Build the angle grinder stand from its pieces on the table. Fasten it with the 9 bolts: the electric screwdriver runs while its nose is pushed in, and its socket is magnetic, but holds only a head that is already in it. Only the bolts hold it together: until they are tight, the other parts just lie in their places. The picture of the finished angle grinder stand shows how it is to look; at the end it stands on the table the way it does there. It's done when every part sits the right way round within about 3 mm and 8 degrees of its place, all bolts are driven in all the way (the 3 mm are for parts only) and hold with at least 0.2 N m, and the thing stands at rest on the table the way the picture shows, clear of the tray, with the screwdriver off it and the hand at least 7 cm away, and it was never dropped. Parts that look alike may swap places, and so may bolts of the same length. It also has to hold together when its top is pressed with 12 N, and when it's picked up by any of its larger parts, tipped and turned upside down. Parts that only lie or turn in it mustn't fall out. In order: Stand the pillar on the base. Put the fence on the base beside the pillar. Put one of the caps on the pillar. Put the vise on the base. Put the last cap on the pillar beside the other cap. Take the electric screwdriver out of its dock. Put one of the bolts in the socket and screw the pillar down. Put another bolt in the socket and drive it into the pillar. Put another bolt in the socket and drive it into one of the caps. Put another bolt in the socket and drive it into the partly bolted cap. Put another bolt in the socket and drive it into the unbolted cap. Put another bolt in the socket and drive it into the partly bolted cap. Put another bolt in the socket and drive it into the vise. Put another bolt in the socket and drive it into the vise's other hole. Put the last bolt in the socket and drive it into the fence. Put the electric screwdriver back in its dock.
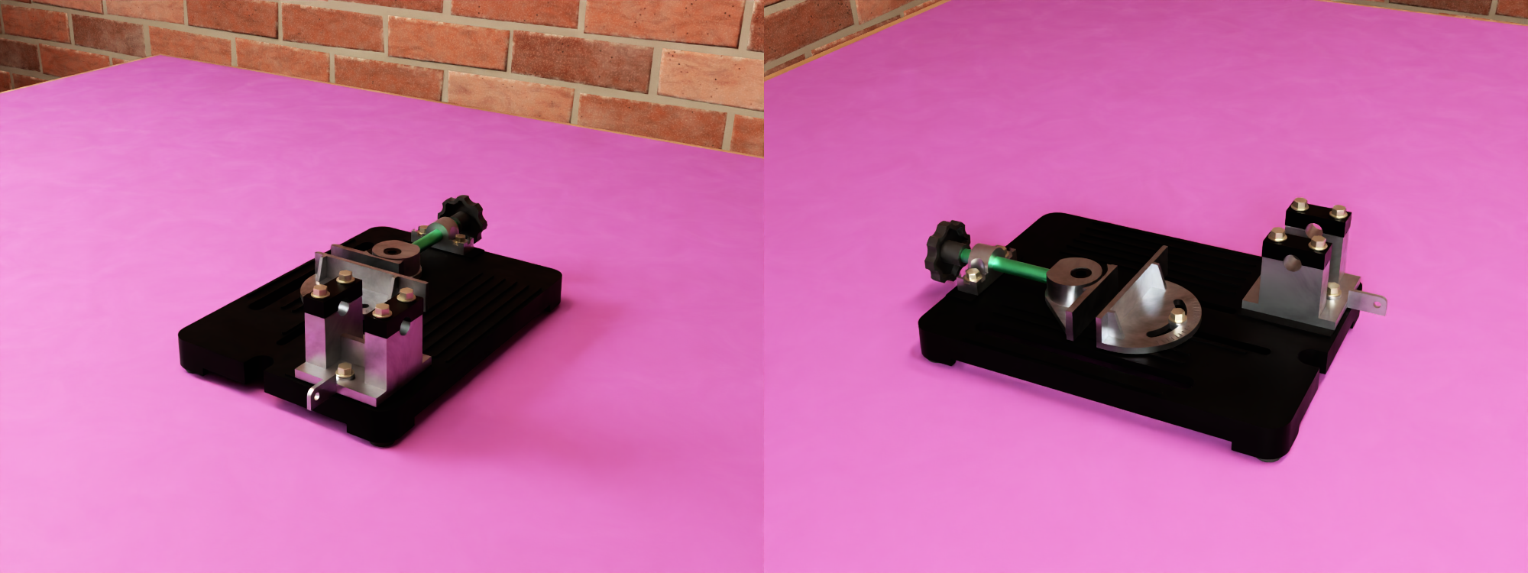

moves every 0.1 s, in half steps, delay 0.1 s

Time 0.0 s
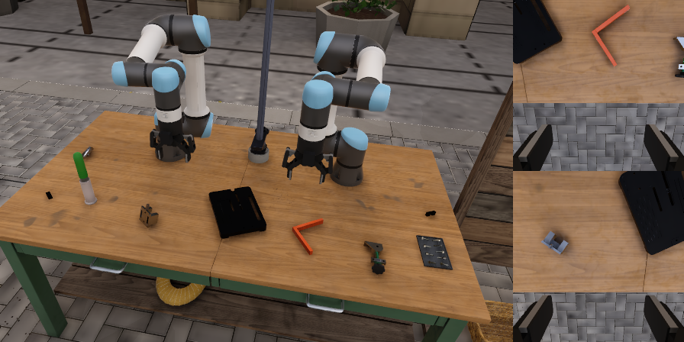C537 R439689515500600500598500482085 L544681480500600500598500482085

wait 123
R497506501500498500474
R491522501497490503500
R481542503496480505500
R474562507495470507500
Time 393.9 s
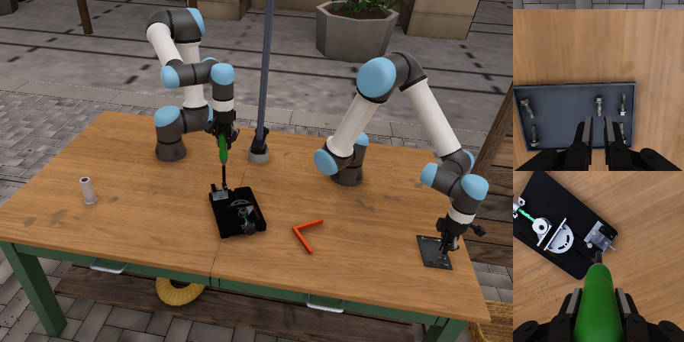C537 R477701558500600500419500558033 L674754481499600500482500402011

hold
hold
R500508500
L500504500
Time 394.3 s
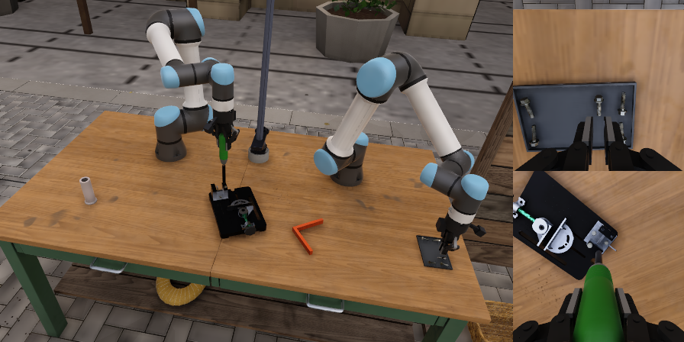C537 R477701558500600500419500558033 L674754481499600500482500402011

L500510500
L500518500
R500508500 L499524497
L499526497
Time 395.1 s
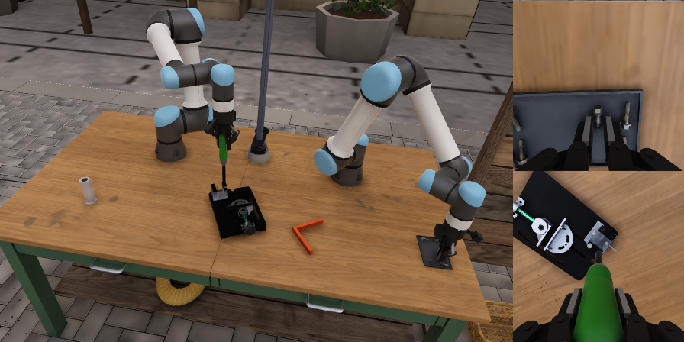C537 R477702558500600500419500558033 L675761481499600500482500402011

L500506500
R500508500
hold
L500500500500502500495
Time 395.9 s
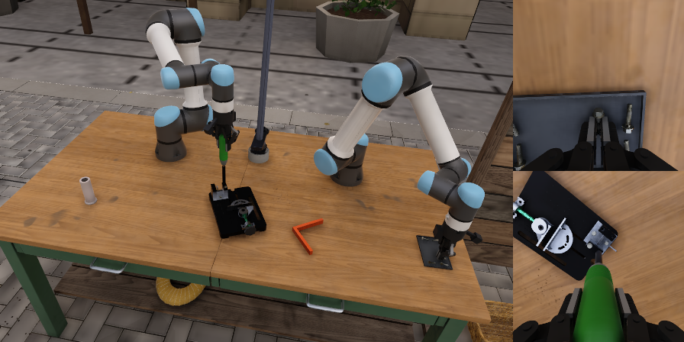C537 R477702558500600500419500558033 L675762481499600500481500402004

hold
R502508501
hold
R500508500
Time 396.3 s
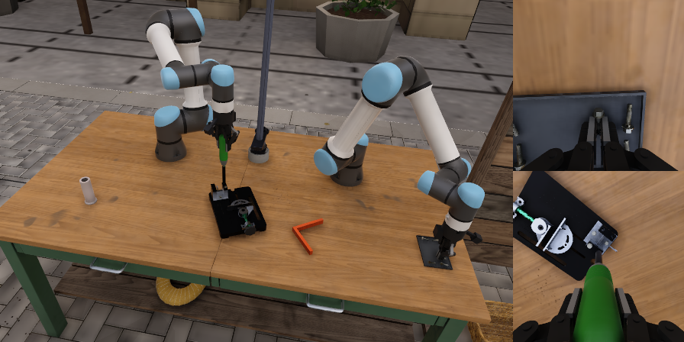C537 R477702558500600500419500558033 L675762481499600500481500402004

hold
R500508500
L500494500
L500484500
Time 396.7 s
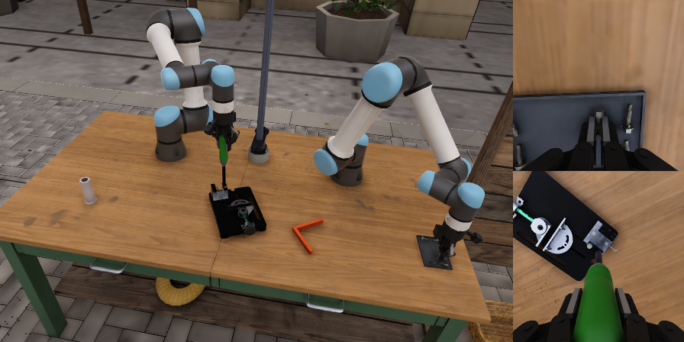C537 R477703558500600500419500558033 L675762481499600500481500402004

L500472500
R500508500 L500466500
L500468500
R500508500 L500476500
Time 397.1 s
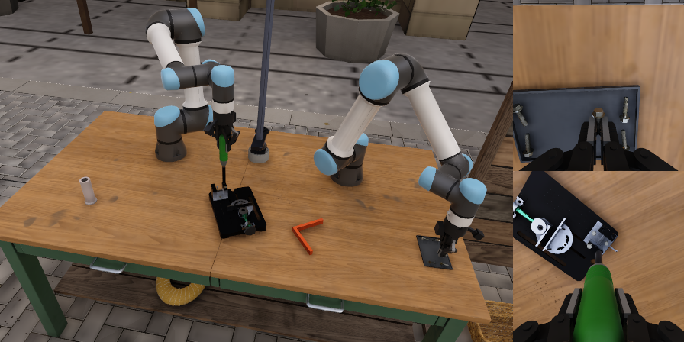C537 R477703558500600500419500558033 L675756481499600500481499402004

L500486500
hold
R500508500
hold
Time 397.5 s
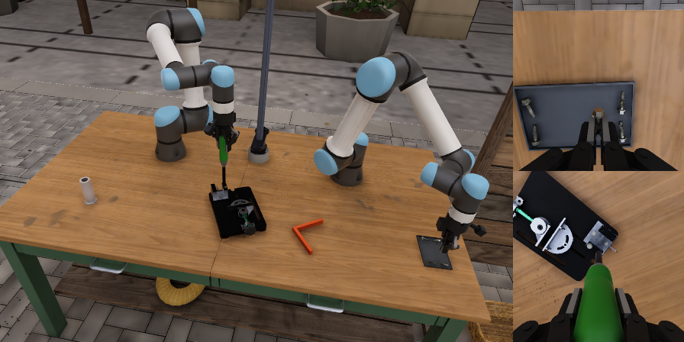C537 R477703558500600500418500558033 L675754481499600500481500402004

hold
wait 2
R502508501
hold
R500508500
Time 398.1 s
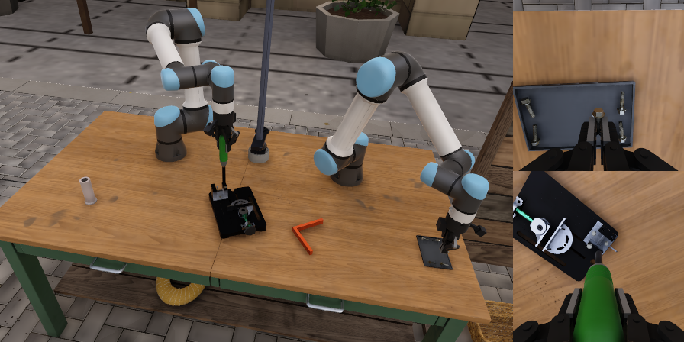C537 R477703558499600500419500558033 L675754481499600500481500402004

hold
hold
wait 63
L497500501500498500500
R499502502 L488498504501488503500
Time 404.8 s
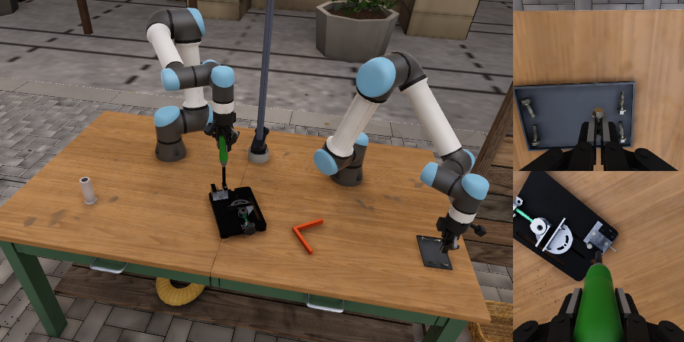C537 R477703558500600500419500558033 L674754481499600500481500402004

R501492503 L474496505504476506500
R502476501 L458494509510462508500
R507462499499500497500 L445494513513448512500
R529452488497500492500 L434492514516440513500
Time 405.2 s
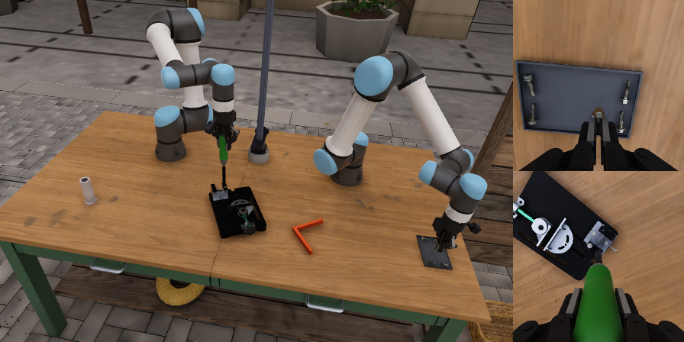C537 R478700558500600499419500558033 L667753482494600504504504400004

R555456477495500491500 L426490518521434513500
R578468467494500489500 L423490519523432512500
R593480462492500488500 L423492519525430512500
R597490462491500486500 L423492519530432512500
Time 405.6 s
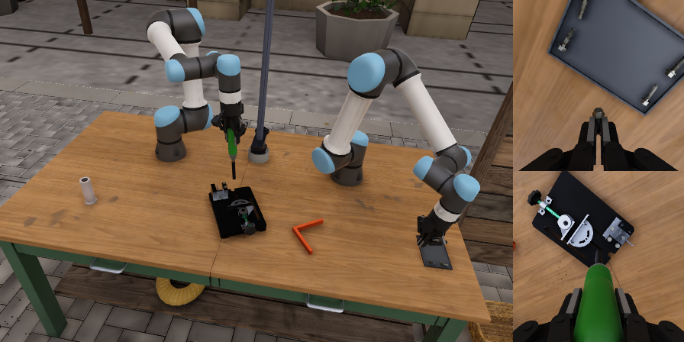C537 R491692552507600495419508558033 L652751486482598513550520416004

R600494460489500485500 L422490518532432511500
R598498460489498485500 L423490519536434508500
R598500460491498486500 L423492519538436507500
R597500457491500486500 L422492518541436506500
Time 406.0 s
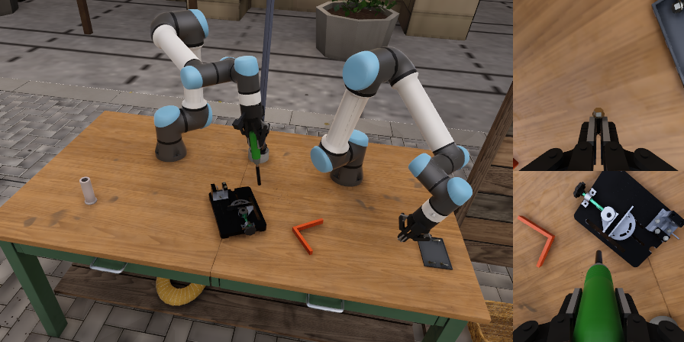C537 R512691544516598488420520557033 L635749491468592523582539457004

R597500457489500485500 L420492515542438502500
R596500459490500483500 L425492515543440500500
R597500457490500483500 L428492514546442499500
R599500458489500485500 L427492516548442498500
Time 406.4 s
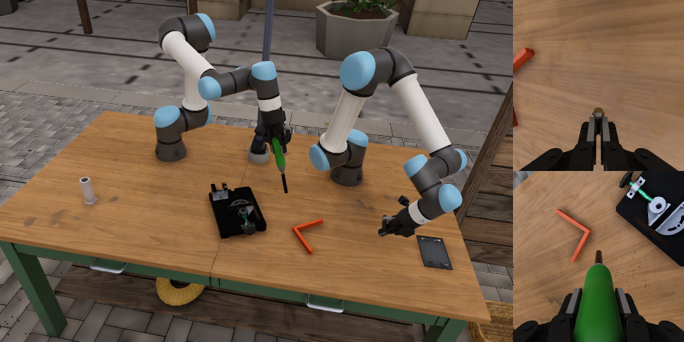C537 R533691534525595482423531555033 L619747494455583533589544512004

R597502457489500485500 L426492518551444497500
R596506459491500486500 L426492518550448494500
R592512459491500486500 L429492517548452493500
R580518463490500487500 L439492512542460493500
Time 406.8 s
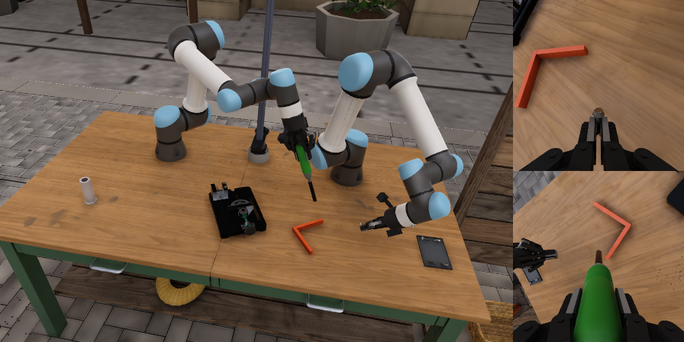C537 R554692525534591476426542553033 L603745498444572541576526559004

R565526466492500488500 L451492510537468493500
R545526475493500491500 L464494509527478496500
R526524483496500494500 L475498507519484497500
R513518490 L483500506512488498500
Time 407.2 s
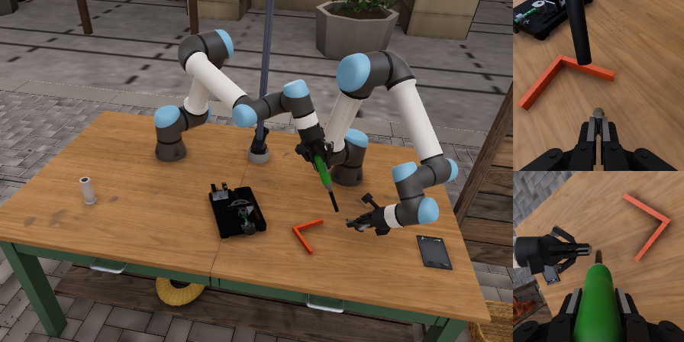C537 R567698519540587471429549551033 L593744501438564545562505578004

R507514494 L485500505509492499500
R503506497
hold
R500498500498500499500 L500498500
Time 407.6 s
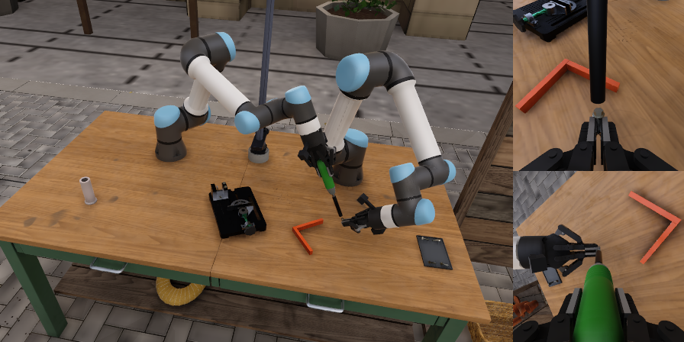C537 R568701517540587471429550551033 L590744501436562546558500581004

hold
hold
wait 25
L500498500
L497492501
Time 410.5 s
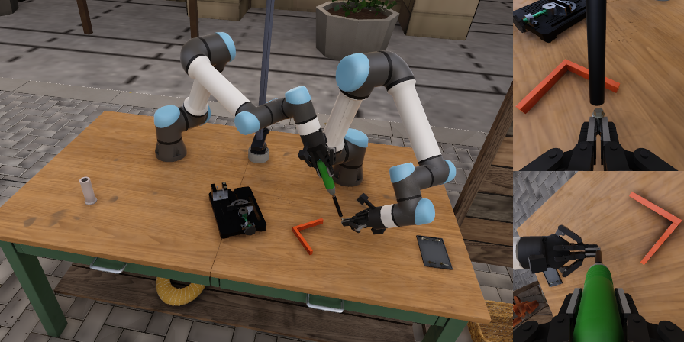C537 R568701518540587471429550550033 L590744501436562546558500581004

L495488502
L495488502
L495490502
L495490502
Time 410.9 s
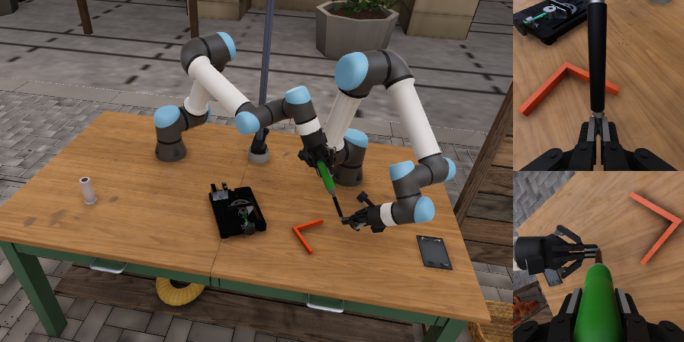C537 R568701517540587471429550550033 L590742502436562546558500581004

R500500500 L494490504
L494488504
R501504498498498499500 L494490504
R501508498495490502500 L495492502
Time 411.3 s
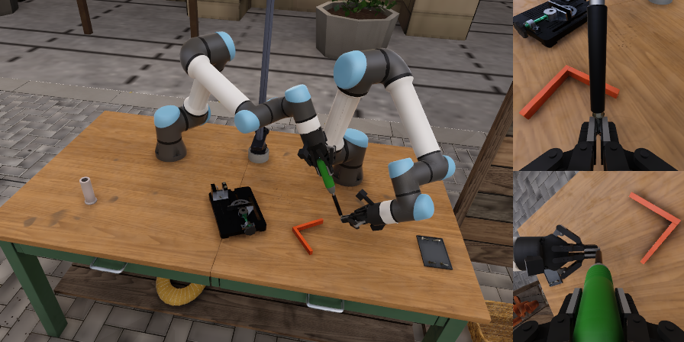C537 R568699518541586470429550550033 L589740502437563545558500581004

R501510498491480507500
R500506500488476508500 L500496500502500501500
R500506500490478509500 L500498500
hold
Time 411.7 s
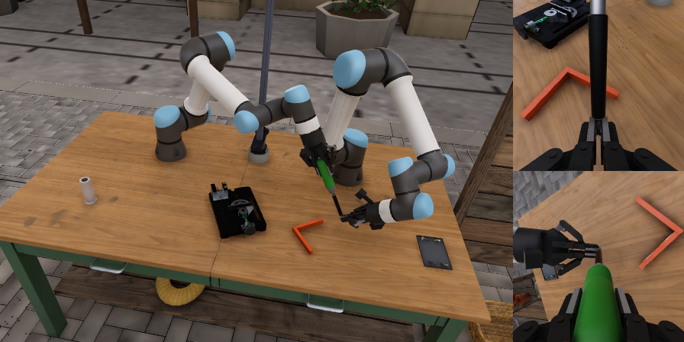C537 R568700518541586470421550536033 L589739502437563546558500581004

R500508500499496502500
hold
hold
hold
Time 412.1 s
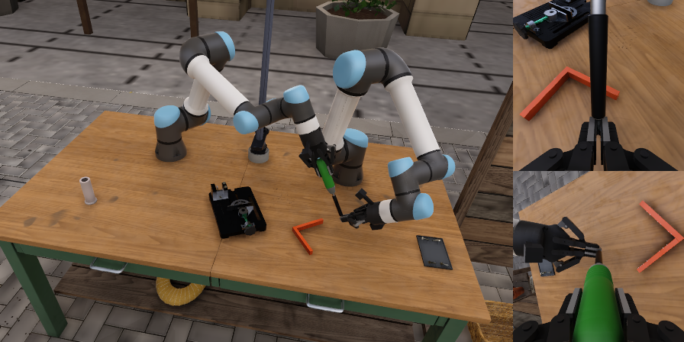C537 R568700518541586470420550532033 L588739502437563546558500581004

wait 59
L497498501500500500514
L497498501500500500511
hold
hold
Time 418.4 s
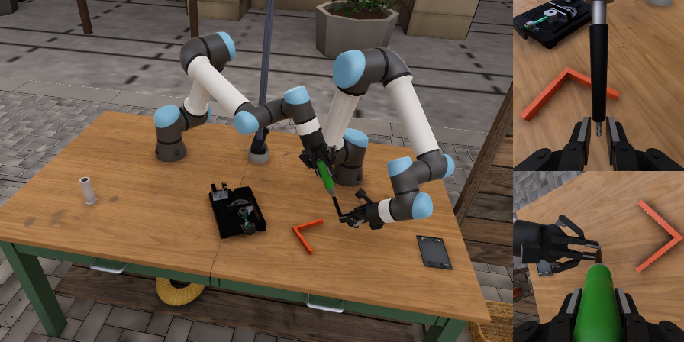C537 R568701518541587471419549533033 L588739502437563546558500581017

hold
hold
R500496500
R497492501 L505496498
R494484504 L509492495
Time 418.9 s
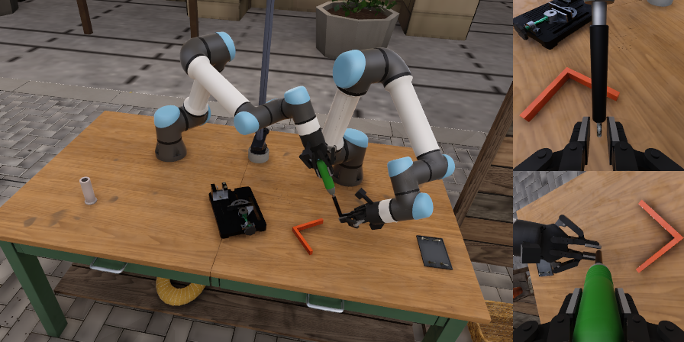C537 R568700518541587471419549532033 L589739502437563546558500581017

R488472508 L512488492
R480462513501500503500 L516484487
R458456520502502505500 L524480484501498498500
R438458525506504507500 L533478483500498496500
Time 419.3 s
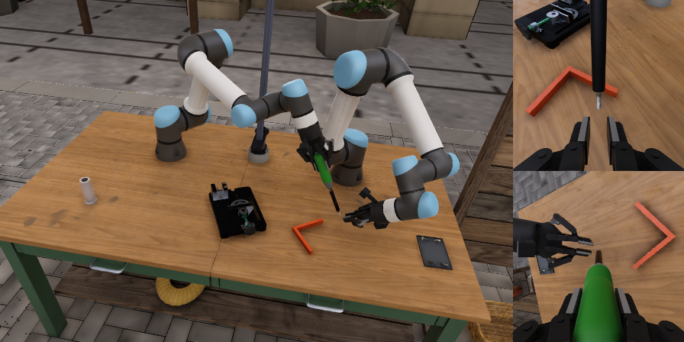C537 R564694520540587471419548533033 L591736500437563545558500581017

R422464529510506508500 L550482483496496488500
R408472530511506511500 L565492487494494483500
R403478528511506511500 L573504495494494478500
R402486525513506512500 L577512501493494475494
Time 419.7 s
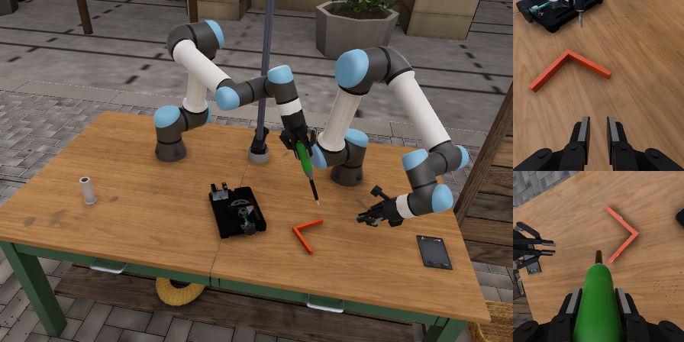C537 R544687527533591476417540540033 L605734497443572540554496584017

R399492526512506513500 L579518506491492475500
R396492527510504513500 L579520508490492472500
R398492528510506513500 L576526509490492472500
R396492529512506513500 L579526508490490472500
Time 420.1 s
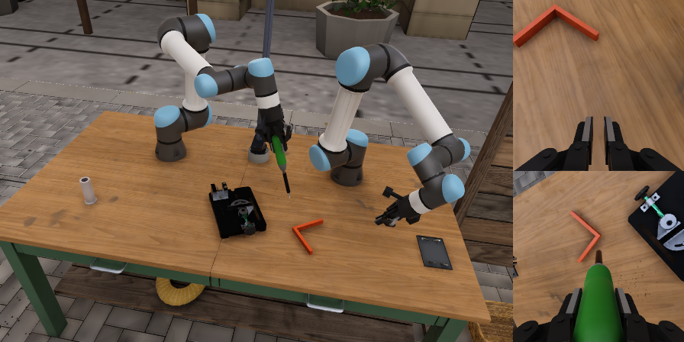C537 R522686533524595482416530546033 L622738498455584532548493588011

R396492527512506513500 L579528508490490472500
R397490525512506513500 L577526507488492471500
R395492525511506515500 L577526507486490471500
R395494525509506514500 L577524507485490472500
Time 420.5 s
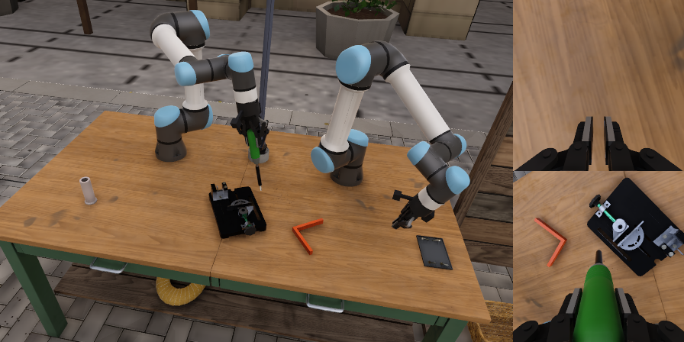C537 R499684539515598490416518551033 L639744500470593521539492592011

R396496527509506514500 L576524509487490473500
R397498530510506513500 L576526509487490473500
R405506528510506513500 L575528511486490475500
R416514522508506512500 L573528512486490477500
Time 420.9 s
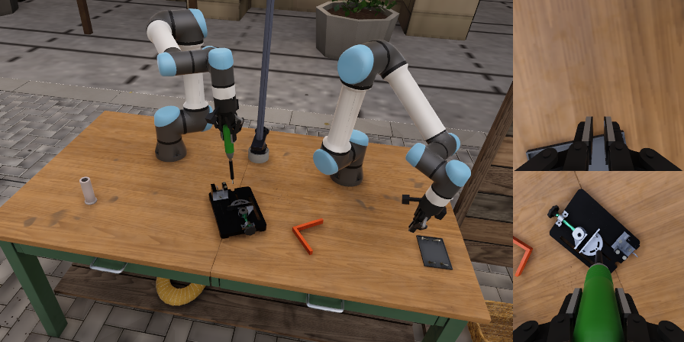C537 R478685546506600496417508556033 L656749501486599510531495595011

R436526515506504511500 L565526511489490480500
R458534509505504509500 L555522509490492483500
R479532504 L543516506491494486500
R495522502501500503500 L531512504494496489500
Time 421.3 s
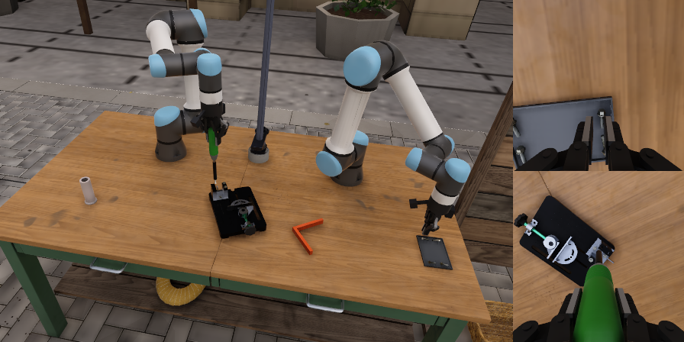C537 R468691548501600500419501558033 L668754503497600501524499597011

R499516502 L519508501
R500514500 L506504500
hold
hold
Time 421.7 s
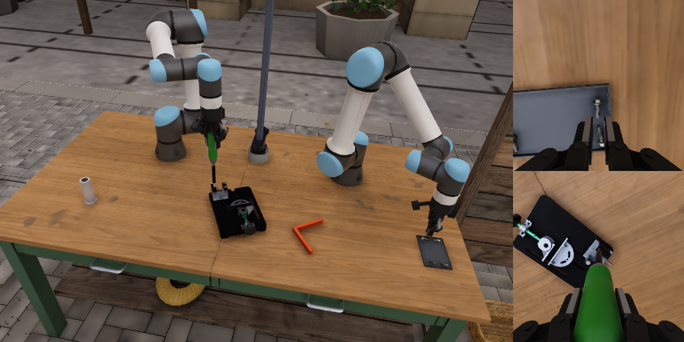C537 R468694548500600500419500558033 L671754503500600500523500597011

R500500500
hold
hold
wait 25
R499502502
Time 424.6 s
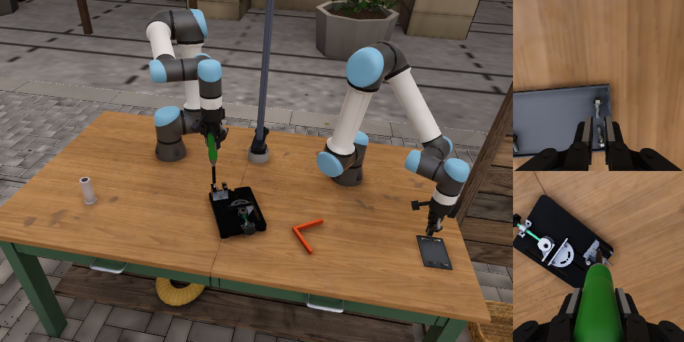C537 R468695548500600500419500558033 L671755503500600500523500597011

R499506504
R499506502
R498504499
R498504499
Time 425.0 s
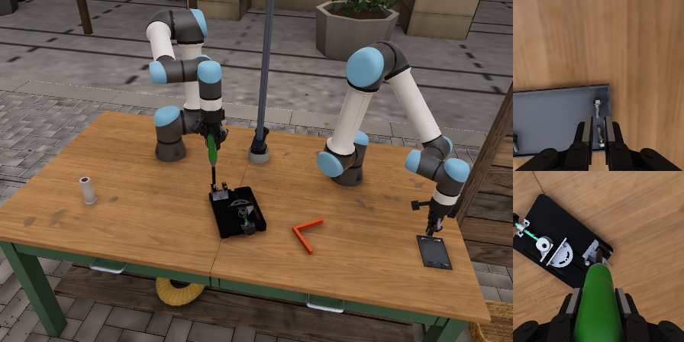C537 R468696549500600500419500558033 L671755503500600500523500597011

R501506498
R501508498
R500508500
R500508500
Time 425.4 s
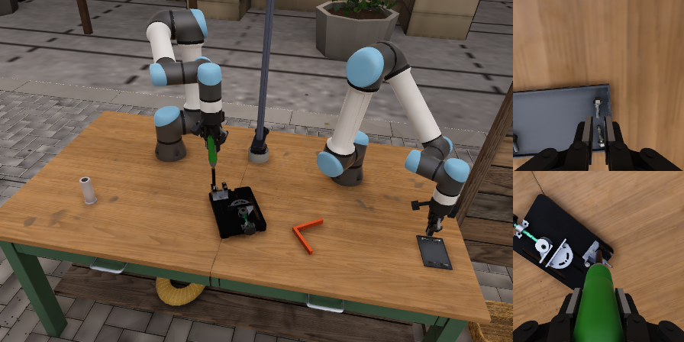C537 R468698548500600500419500558033 L671755503500600500523500597011

R500508500
R500506500
R500504500
R500504500
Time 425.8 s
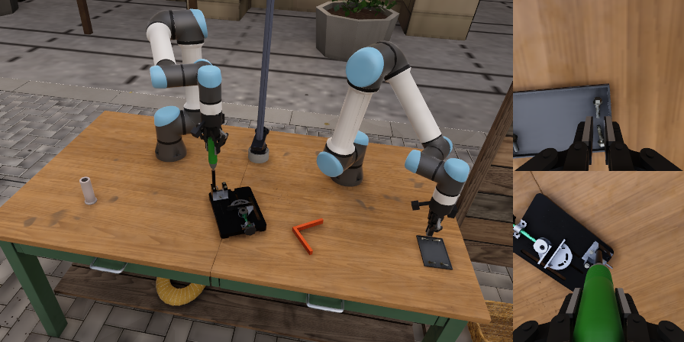C537 R468700548500600500419500558033 L671755503500600500523500597011

R500504500
R500504500
R500498500
hold
hold
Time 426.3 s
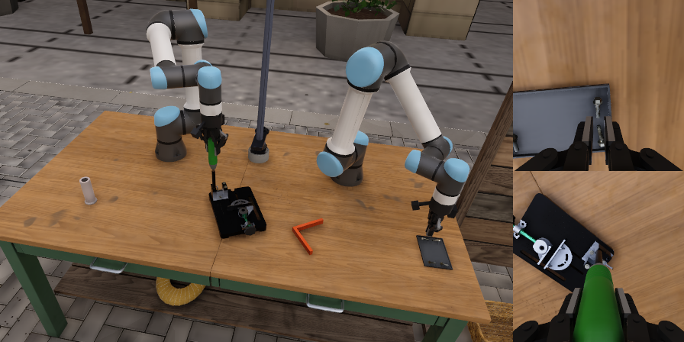C537 R468700548500600500419501558033 L671755503500600500523500597011

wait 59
R500502500
R500506500
R500510500
hold
hold
hold
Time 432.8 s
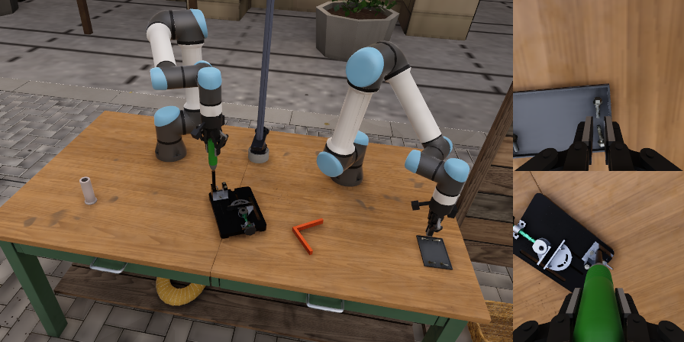C537 R468701548500600500419500558033 L671755503500600500523500597011

hold
hold
hold
R499508502
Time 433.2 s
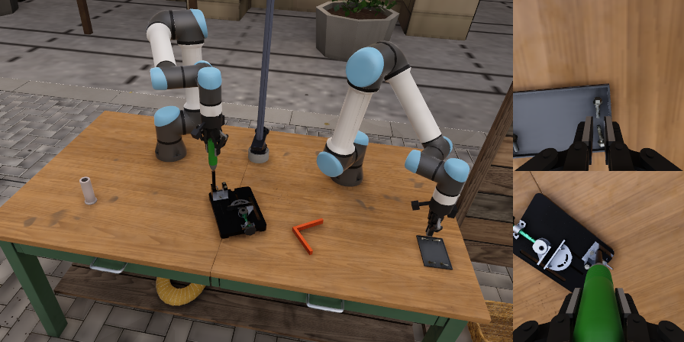C537 R468701548500600500419500558033 L671755503500600500523500597011

L500502500
L503510499
L504520500
R500508500 L503526499
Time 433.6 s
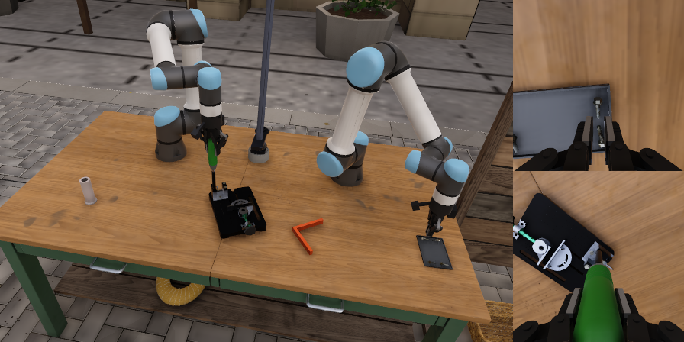C537 R468701548500600500419501558033 L671756503500600500523500597011

L501524498
R500508500 L501516498
L500510500
L500506500
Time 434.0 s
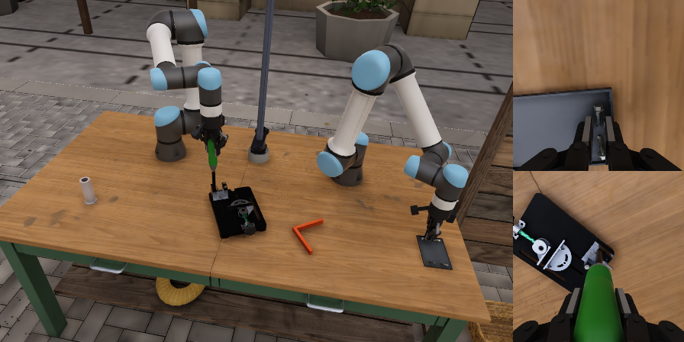C537 R468702548500600500419501558033 L671760503500600500523500597011

R500508500 L500506500
L501502498
L499500497500498500500
R499508502 L497500497500496500500
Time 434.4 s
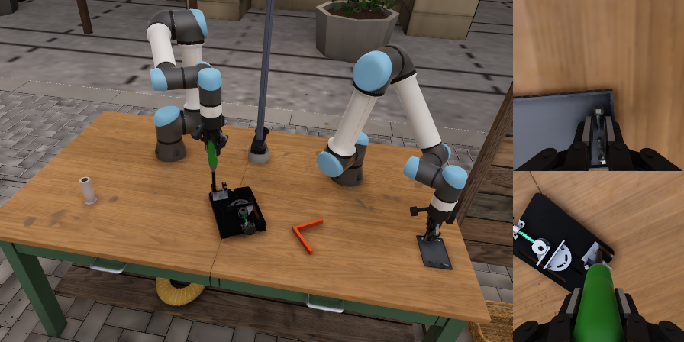C537 R468702548500600500419500558033 L671761503500600500523500597011

L497500497500496500500
L499500497500496500500
L500500496500496500500
R500508500
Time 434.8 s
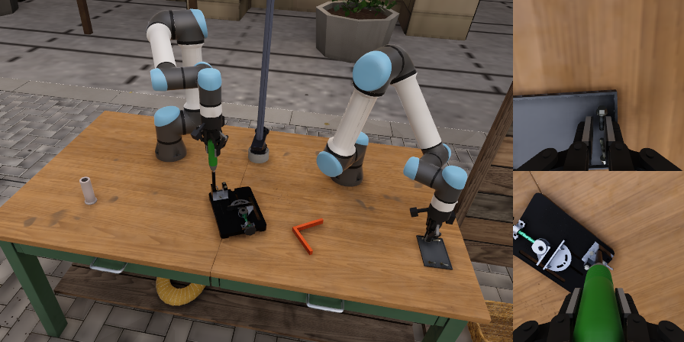C537 R468702548500600499419501558033 L671761502500600500520500598011

L499500497500498500500
L498502499
hold
R500508500 L500506500
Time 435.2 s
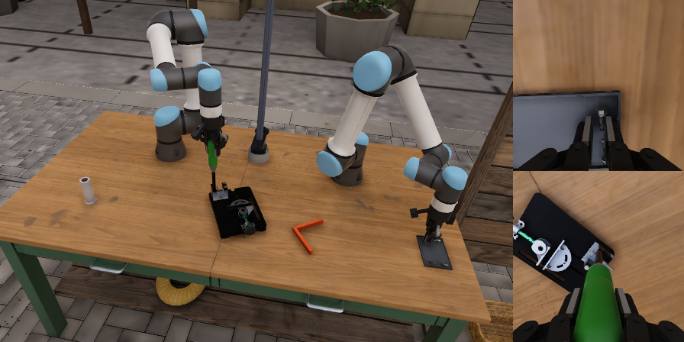C537 R468702548500600500419501558033 L671762502500600500519500598011

L502508501
hold
hold
R500508500
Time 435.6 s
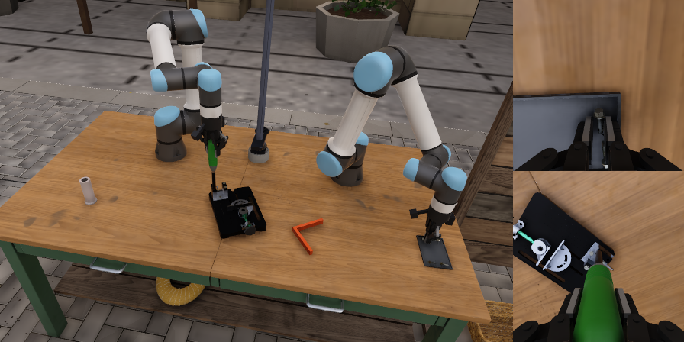C537 R468703548500600500419501558033 L671762502500600500519500598011

L500502500500500500495
L500502500500500500495
hold
R499508502
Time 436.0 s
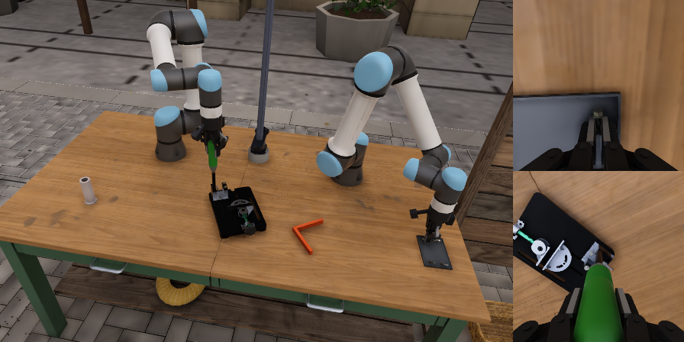C537 R468703548500600500419500558033 L671762502500600500519500598004

hold
hold
hold
R500508500
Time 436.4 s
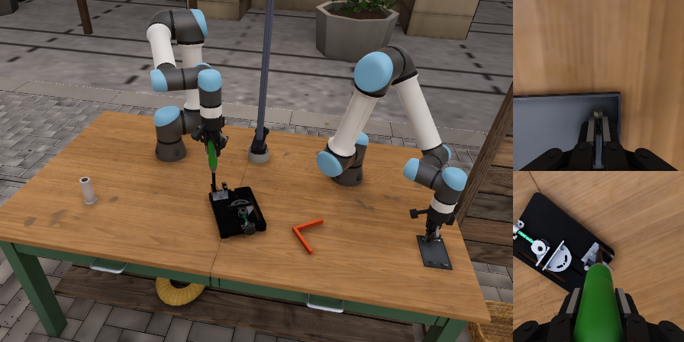C537 R468703548500600499418501557033 L671762502500600500519500598004

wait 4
R500508500
hold
hold
hold
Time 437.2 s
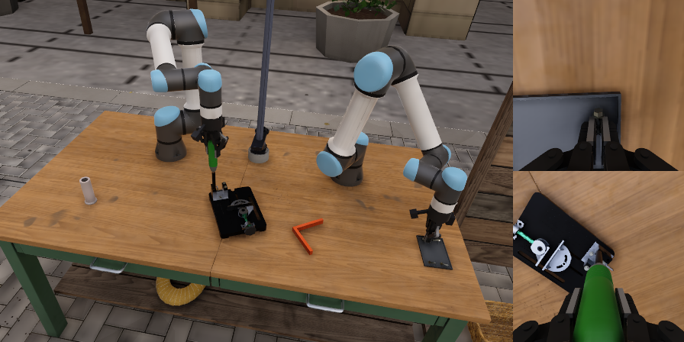C537 R468703548500600500419500558033 L671762502500600500519500598004

hold
hold
hold
hold
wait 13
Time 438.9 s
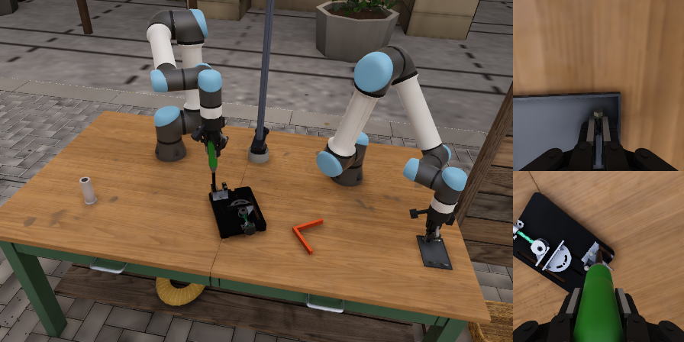C537 R468703548500600500419500558033 L671762502500600500519500598004

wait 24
L499492502
L499480502
L500468500
L500466500
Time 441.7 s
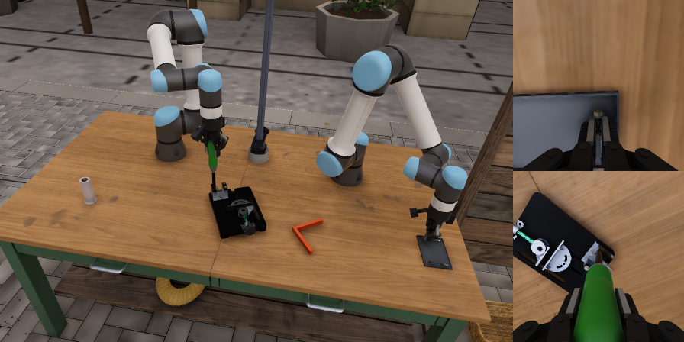C537 R468703548500600500419500558033 L671760502500600500519500598004

L500472500
L500480500
hold
L500496500
